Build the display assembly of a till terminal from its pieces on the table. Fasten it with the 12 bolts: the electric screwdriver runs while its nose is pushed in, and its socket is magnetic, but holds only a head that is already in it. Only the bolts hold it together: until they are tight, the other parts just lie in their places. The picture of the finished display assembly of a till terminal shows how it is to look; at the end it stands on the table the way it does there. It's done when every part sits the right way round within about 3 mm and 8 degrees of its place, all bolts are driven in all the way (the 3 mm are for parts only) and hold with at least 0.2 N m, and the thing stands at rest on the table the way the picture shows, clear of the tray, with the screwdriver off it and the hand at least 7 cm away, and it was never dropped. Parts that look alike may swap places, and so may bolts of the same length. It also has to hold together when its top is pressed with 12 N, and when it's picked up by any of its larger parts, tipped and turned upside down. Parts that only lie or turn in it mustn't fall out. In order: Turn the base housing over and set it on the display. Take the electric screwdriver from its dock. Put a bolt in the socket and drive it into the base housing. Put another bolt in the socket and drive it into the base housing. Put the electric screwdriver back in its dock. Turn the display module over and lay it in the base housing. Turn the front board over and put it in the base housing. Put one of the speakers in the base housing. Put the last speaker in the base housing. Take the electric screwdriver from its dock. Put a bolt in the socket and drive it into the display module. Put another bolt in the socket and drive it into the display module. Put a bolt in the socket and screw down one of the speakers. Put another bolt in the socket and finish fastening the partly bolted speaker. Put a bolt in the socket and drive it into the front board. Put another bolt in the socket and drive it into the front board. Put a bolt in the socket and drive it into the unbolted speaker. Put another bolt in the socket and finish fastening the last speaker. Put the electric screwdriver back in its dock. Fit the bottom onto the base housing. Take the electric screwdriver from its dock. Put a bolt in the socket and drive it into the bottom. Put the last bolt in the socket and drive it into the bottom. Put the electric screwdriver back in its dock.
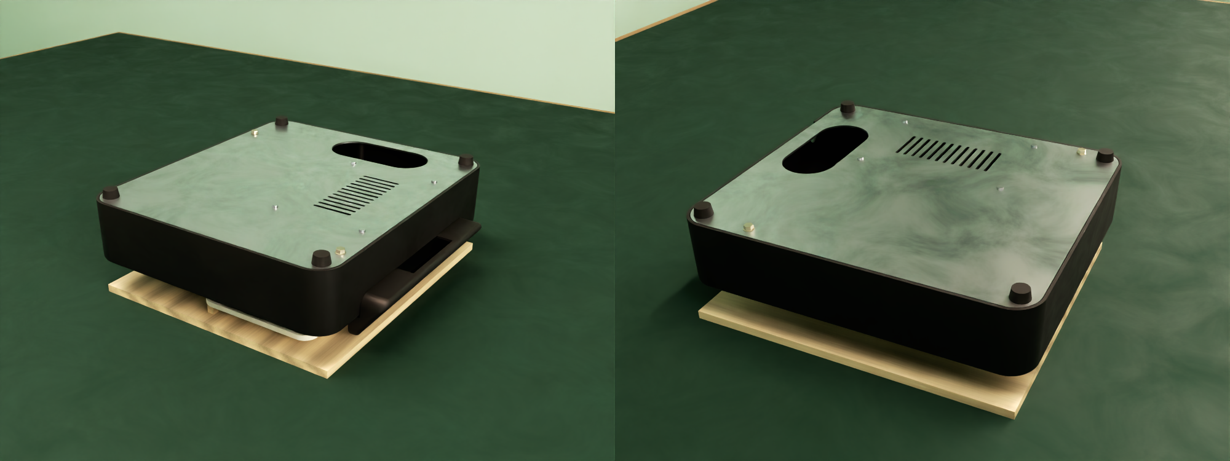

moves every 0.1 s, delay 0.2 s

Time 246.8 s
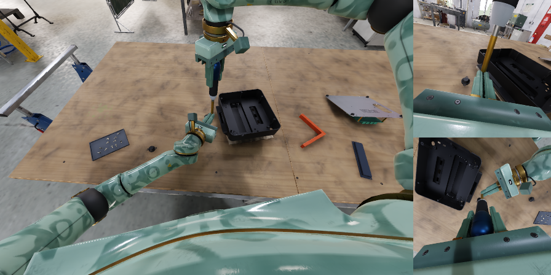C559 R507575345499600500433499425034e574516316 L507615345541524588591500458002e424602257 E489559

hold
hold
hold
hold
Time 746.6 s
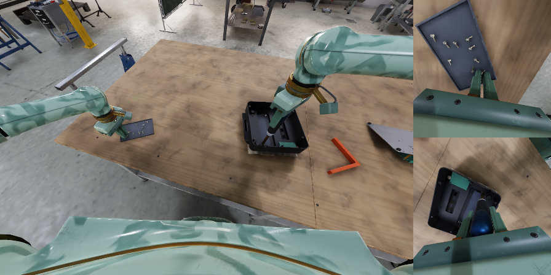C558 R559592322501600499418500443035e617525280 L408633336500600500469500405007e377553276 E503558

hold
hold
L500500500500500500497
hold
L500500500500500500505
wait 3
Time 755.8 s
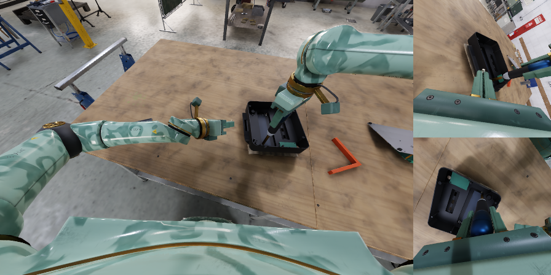C558 R559591321500600499418500443035e618525280 L528605331581540543558445440002e412575295 E503558

L530506501529509507500
L524511503520506505500
L517514505510503503500
L510514505504501501500
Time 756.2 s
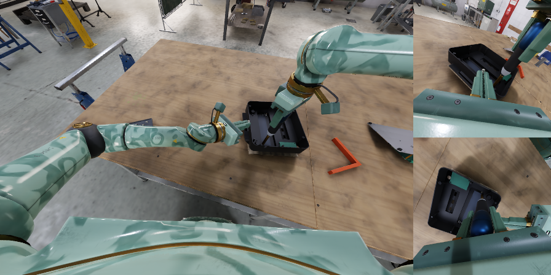C558 R559591321500600499418500443035e618525280 L542605330586527544548491413002e424579297 E503558

L505510503
L502506501
hold
hold
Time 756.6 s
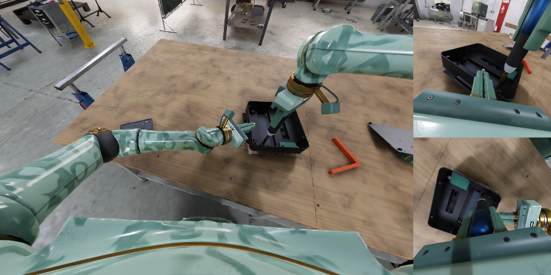C558 R559591321500600499418500443035e618525280 L547610332586524544545501411002e430583295 E503558

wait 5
L500501500
L500503500
L500505500
L500506500
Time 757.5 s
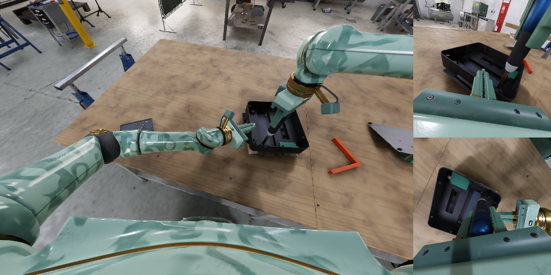C558 R559591321500600499418500443035e618525280 L547611332586524544546501411002e430584295 E503558

hold
L500505500
hold
L500504500
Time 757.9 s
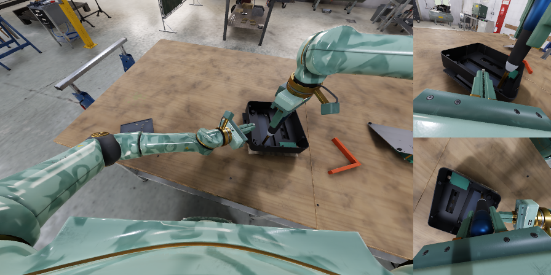C558 R559591321500600500418500443035e618525280 L548611332587523545546501411002e430585294 E503558

hold
hold
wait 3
Le501495503
hold
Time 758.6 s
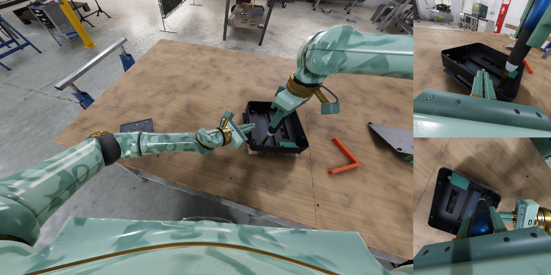C558 R559591321500600500418500443035e618525280 L548611332586523545546501411002e430585294 E503558

hold
R500505499500500500500
hold
hold
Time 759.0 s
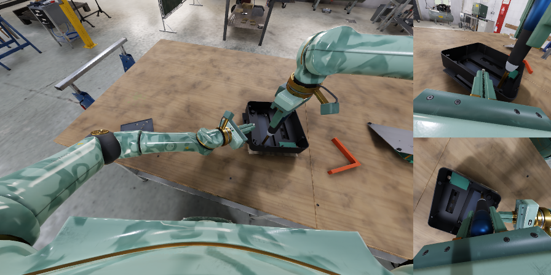C558 R559591321500600500418500443035e618525280 L548611332586523545546501411002e430584295 E503558

hold
hold
hold
hold
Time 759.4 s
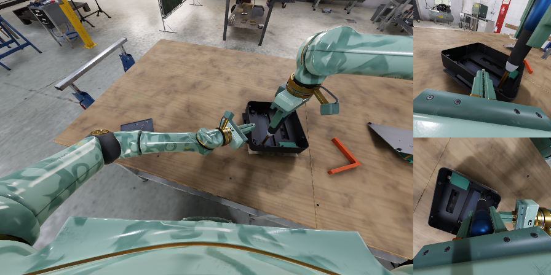C558 R559591321500600500418500443035e618525280 L548611332586523545546501411002e430584295 E503558

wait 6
R501504500
R501501500
R500498499
R500495499
R500490499
R501480499
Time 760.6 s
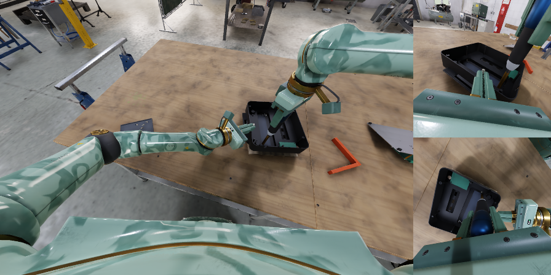C558 R559590321500600500418500443035e618524280 L548611332586523544546501411002e430584295 E503558

R499472499 L498502499
R496466501 L496496498
R491463502 L491490496
R481465504 L484485495
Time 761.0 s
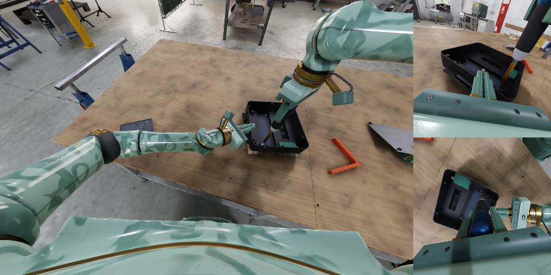C558 R559582320500600500418500443035e618520278 L547611332586524544546501411002e430584295 E503558

R471472508 L478488493500499500500
R462479513 L470499494500497500500
R457484516 L467510494500496500500
R456486516 L471514496500496499500
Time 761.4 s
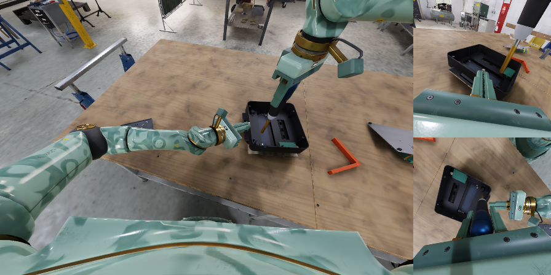C558 R550569323500600499418500443035e611512282 L540606330586525546547501412002e423580296 E503558

R460490513 L480514498500497500500
R470498510 L492511501500498500500
R480506506 L501506503
R490510503 L504503503
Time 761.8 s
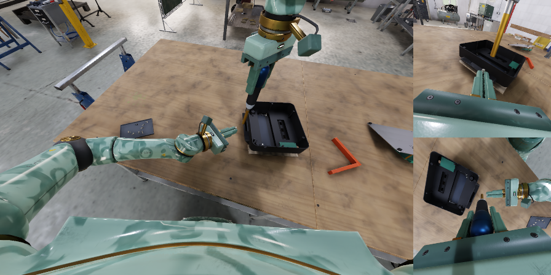C558 R533564330501600499418500443035e596507291 L529612329583525550551501414002e414584289 E503558

R497509501 L504501502
R500505500
R500501501
hold
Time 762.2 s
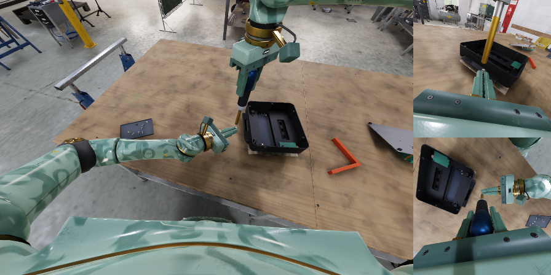C558 R529568331500600499418500443035e591508294 L530613330583524550552500414002e415585289 E503558

hold
hold
hold
hold
R500499499
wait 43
R500500499
R501502498
R502504497
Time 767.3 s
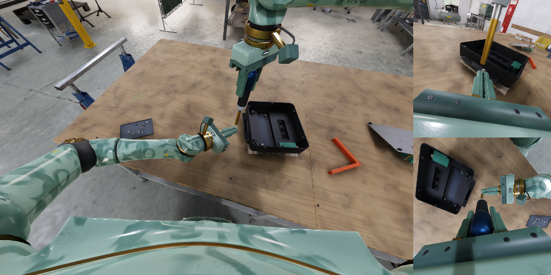C558 R529569332500600500418500443035e591509294 L530613330583525550552500414002e415585289 E503558

R502504497
R502504498
R502503498
R501501498
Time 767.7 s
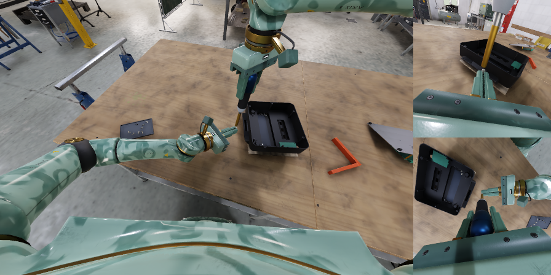C558 R529570331500600500418500443035e591510294 L530613330583525550552500414002e415585289 E503558

hold
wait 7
R500499499
R499500500500499500500
R499500500500489500500
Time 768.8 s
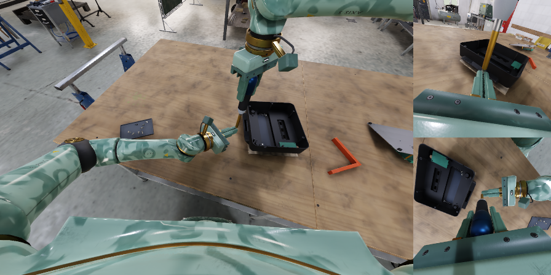C558 R530572330500600500418500443035e592511294 L530613330583525550552500414002e415585289 E503558

R500500499500475500500
R501500499500467500500
R500500499500465500500
R499500499500465500500
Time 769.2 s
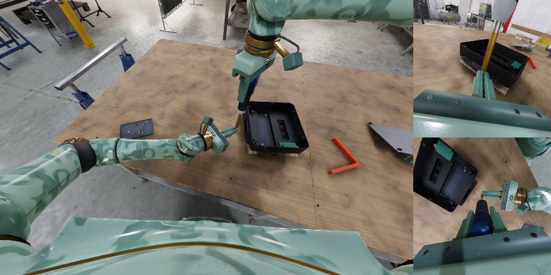C558 R530572330500600499434500425035e592513295 L530613330583525550552500414002e415585289 E503558

R499501499500465500500
R499501499500465500500
R500501498500465500500
R500500498500465500500
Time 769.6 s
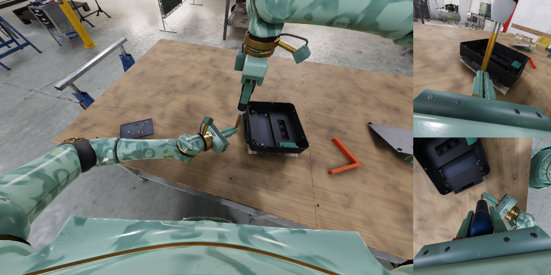C558 R529573330500600500480500402035e593518296 L530614330583525550552500414002e415585289 E503558

R500500499499466500500
R500500499499466500500
R500500499500465500500
R500500499500465500500
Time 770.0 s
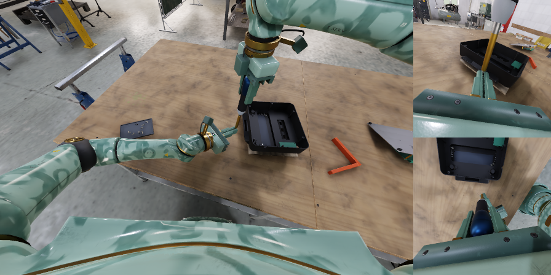C558 R529573330500600499531499405035e593524297 L530614330583525550552500414002e415585289 E503558

R500500498500466500500
R500500499500477500500
hold
hold
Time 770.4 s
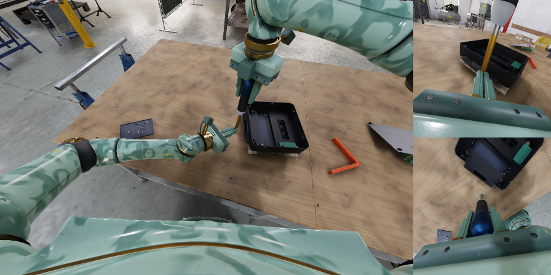C558 R529573329500600500573500432035e593529298 L530614330583525550552500414002e415585289 E503558

R500499499500500500500
hold
Re502493499
hold
hold
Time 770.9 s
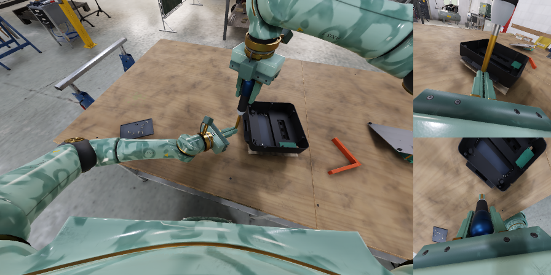C558 R530573329500600499575499434035e593530298 L530614330583525550552500414002e415585289 E503558

hold
L500498499
hold
hold
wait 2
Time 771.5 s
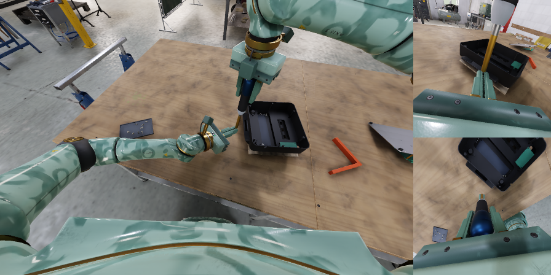C558 R530572329500600499575499434035e594527297 L530613330583525550552500414002e415584289 E503558

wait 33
L500499500500500500515
L500499500500500500508
hold
hold
hold
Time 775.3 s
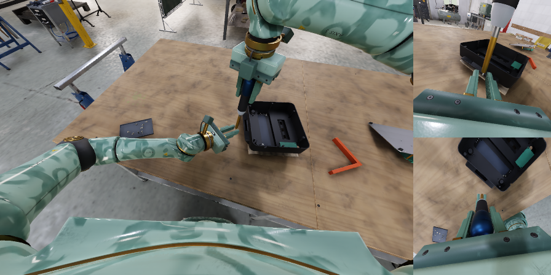C558 R530573329500600499575499434035e594527297 L530613330583525550552500414011e415584290 E503558

R501498500
R501497500
R500494500
R500490501
R503485503
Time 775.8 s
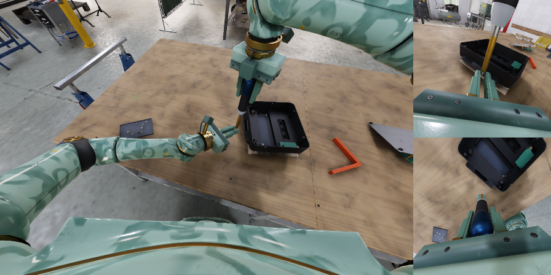C558 R530573329500600499575499434035e594527297 L530613330583525550552500414010e415584289 E503558

R510484508 L498500499
R521487514 L492500499498500503500
R530492520 L484500501496500506500
R538498524 L472502503493500510500
